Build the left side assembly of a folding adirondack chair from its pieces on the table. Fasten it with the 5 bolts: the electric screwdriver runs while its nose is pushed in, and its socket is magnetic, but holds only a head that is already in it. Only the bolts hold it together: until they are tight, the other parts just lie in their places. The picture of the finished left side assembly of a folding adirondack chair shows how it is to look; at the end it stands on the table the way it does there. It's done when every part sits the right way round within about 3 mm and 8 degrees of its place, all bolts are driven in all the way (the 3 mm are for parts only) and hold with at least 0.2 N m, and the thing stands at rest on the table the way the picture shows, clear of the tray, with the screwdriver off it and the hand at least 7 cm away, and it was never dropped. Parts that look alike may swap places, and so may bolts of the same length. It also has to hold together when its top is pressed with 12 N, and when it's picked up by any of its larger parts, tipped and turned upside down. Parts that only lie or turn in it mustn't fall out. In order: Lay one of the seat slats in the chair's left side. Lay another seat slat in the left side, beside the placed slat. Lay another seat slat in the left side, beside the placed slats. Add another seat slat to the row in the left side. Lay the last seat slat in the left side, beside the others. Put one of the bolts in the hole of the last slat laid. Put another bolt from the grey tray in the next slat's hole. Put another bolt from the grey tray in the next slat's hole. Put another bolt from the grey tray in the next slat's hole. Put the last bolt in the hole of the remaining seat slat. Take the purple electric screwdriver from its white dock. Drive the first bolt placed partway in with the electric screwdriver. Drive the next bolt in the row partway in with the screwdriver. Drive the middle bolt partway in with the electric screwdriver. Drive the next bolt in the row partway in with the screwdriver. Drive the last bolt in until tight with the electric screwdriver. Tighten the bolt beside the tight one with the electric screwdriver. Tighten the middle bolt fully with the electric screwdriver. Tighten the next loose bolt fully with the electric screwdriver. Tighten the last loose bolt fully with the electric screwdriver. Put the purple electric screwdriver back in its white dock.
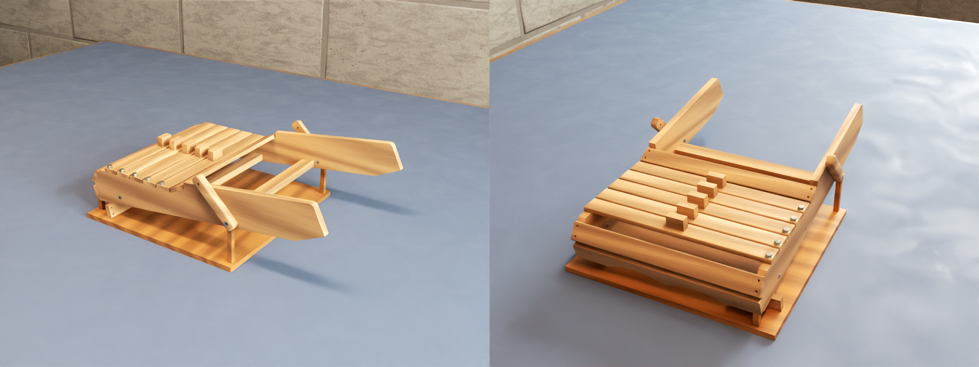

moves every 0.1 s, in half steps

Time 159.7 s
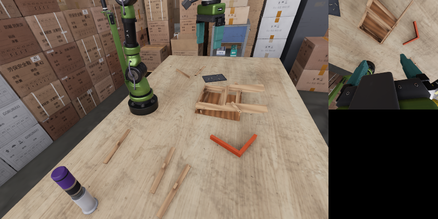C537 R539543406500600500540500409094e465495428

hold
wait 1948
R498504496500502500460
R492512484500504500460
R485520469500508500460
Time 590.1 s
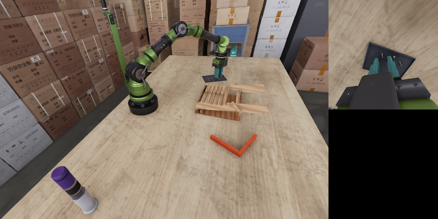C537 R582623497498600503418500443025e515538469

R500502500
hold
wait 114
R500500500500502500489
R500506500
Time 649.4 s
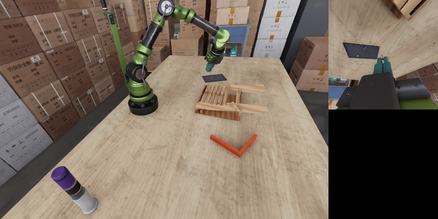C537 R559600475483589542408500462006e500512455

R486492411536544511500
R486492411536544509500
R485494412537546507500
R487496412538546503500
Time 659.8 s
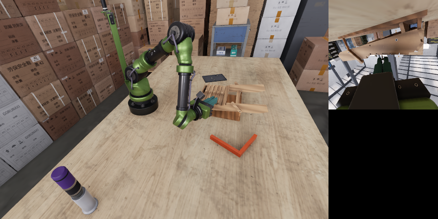C537 R551605402575507566434498575006e512529395

hold
R502502501
hold
R500502500
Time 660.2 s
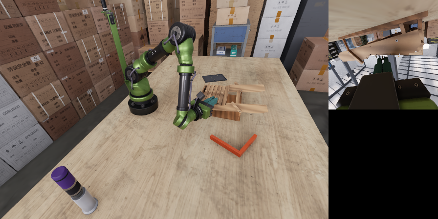C537 R551605402575507566434498575006e513530395

hold
R501502498
R501502498
R500500500
hold
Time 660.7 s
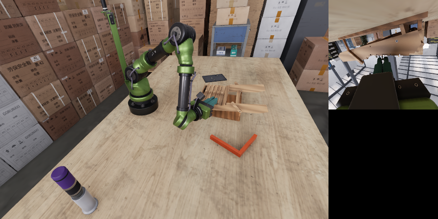C537 R551605402575507566434498575006e513530395

hold
hold
hold
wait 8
R500498500
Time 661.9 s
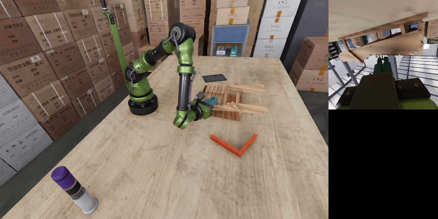C537 R551605402575507566434498575006e513530395

R501496498
R500496500
hold
R499500502
hold
R499502502
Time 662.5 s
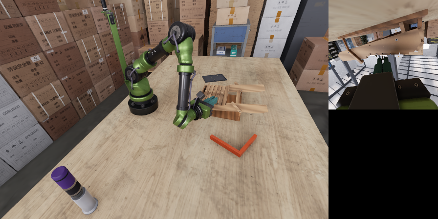C537 R551605402575507566434498575006e513529396

hold
R500502500
R500502500
R500502500
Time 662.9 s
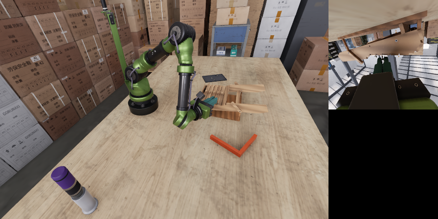C537 R551605402575507566434498575006e513530395

hold
R501502498
hold
R500502500
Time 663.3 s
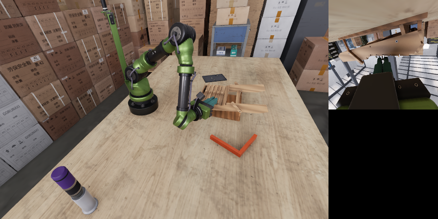C537 R551605402575507566434498575006e513530395

hold
R499502502
hold
R498504499
R498504499
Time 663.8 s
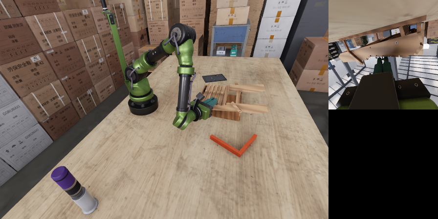C537 R550606402575507566434498575006e513531395

hold
R500502500
hold
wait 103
R500500500500500500514
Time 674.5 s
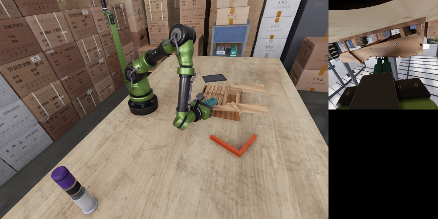C537 R550606402575507566434498575006e513531395

R500500500500500500507
hold
hold
hold
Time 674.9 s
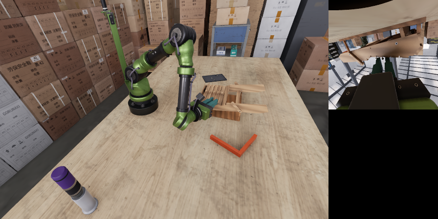C537 R550606402575507566434498575013e513531395

hold
R498498499
R492490494
R484482491
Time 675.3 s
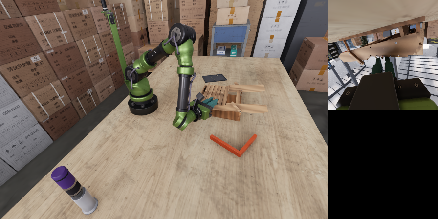C537 R550606402575507566434498575013e512530394

R481474499495496504500
R482470514490490510500
R492476539485482514500
R503486557483480517512
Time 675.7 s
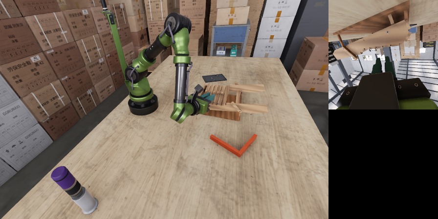C537 R546600405569517570429499570013e510522402

R510494571480478518500
R511500577477476518500
R512502578475478517500
R514502577475478517500
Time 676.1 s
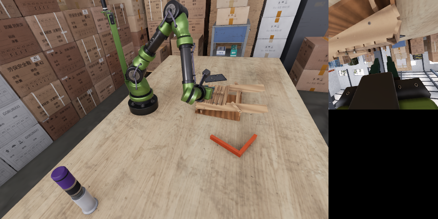C537 R548599419555535576419499559023e509515422

R515502575475478517500e481482590
R515504575475476514500
R514504577473476513500
R515504575473478510500
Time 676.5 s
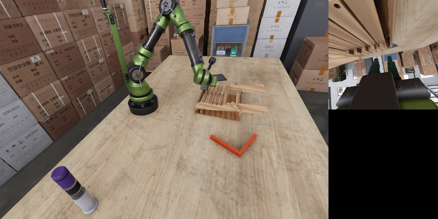C537 R552600437534557575409499542025e504511440

R518506575473478510500
R518510575473478510500
R518508575471478509500
R519504573471476506500
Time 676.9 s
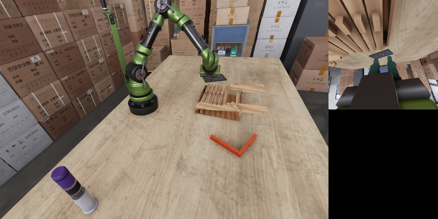C537 R556602454517574565404499527025e498511454

R519504573472476504500e480516562
R519504576472478504500
R519506576470478503500
R522508572472478502500
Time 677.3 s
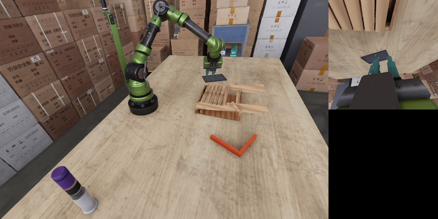C537 R560603470504587549400500509025e495515467

R524510572472478502500
R523512571471478499500
R521514570471478496500
R521516570471478496500
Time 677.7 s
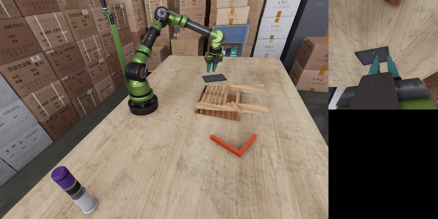C537 R566605485498596528400500493025e494524478

R521524570471478496500
R521536570474478496500
R519548556479482495500
R516556539484488495500
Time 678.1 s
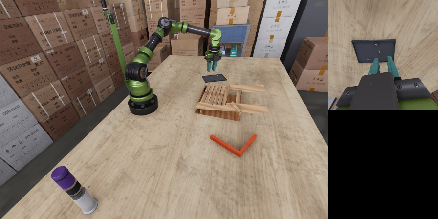C537 R570613500498600508403499477025e497536487

R511550523491494496500
R506538509497496498500
R500526503e501518508
R500518500
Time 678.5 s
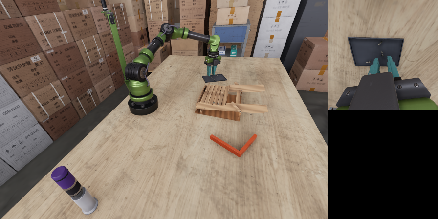C537 R572622503499600503404500473025e498543490

R500512500
R501508498
hold
hold
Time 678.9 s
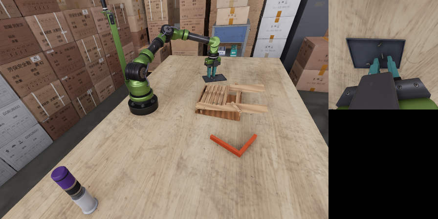C537 R572623503499600504404500473025e498544490

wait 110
R499502502500500500489
R499504502
R500506500
R500506500
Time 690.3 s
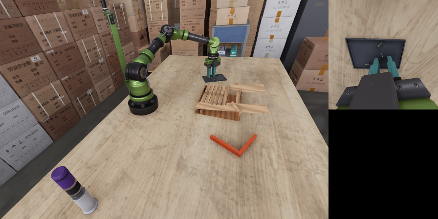C537 R572624503499600503404500473020e498545490

R500506500
R500506500
R500506500
hold
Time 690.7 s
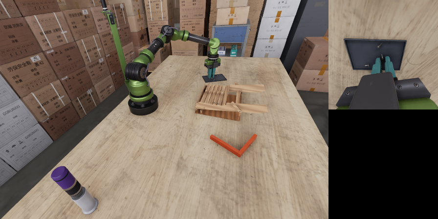C537 R572626503499600504404500473014e498545490

R500502500
R500502500
R500502500
R501502498
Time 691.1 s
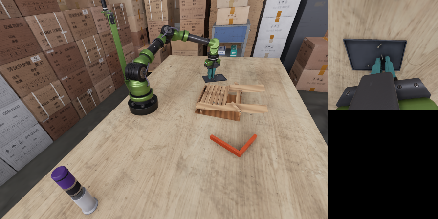C537 R572626503499600504404500473014e498546490

R501502498500500500486
hold
hold
hold
R500502500
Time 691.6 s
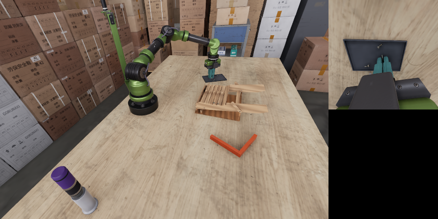C537 R572626503499600504404500473006e499546490

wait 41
R500500500
R500490500
R500474500
R497450498502502501500
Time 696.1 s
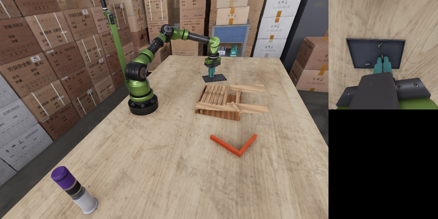C537 R572623502499600504404500474006e498544490

R493432490506504502500
R486422472512510504500
R480422456518516506500
R478436445524522505500
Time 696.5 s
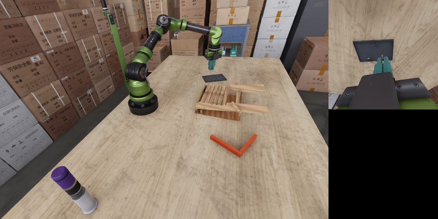C537 R568606495498599515401500483006e495532485

R480456439526524504500e485444462
R481474437526524504500
R481484437528524503500
R483490435529524501500
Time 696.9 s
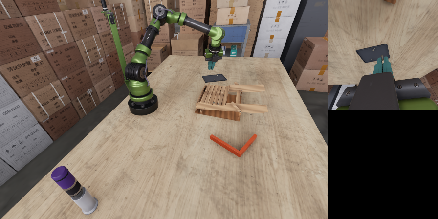C537 R564601483500594533400500499006e492520476

R485494435527524500500
R485496432526524499500
R483496431527524497500
R485494432528524496500
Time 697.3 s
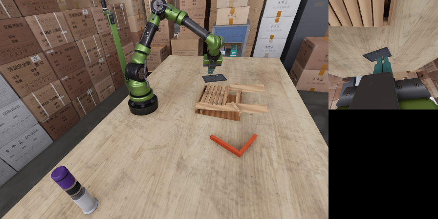C537 R560599467511584554402500520006e493513465

R484494434526524494500e508482454
R482494433526524494500
R482494433525524493500
R483494431526524492500
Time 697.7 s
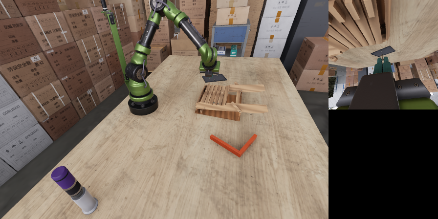C537 R556598452526571566407499537006e494509454

R485494432525524489500
R486494431525524489500
R486494431524524488500
R486494428522524486500
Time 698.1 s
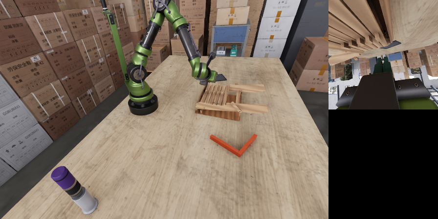C537 R553597439542556571414499552006e499508442

R487494426523524485500
R487498426523524485500
R486500428522524484500
R484502429520524482500
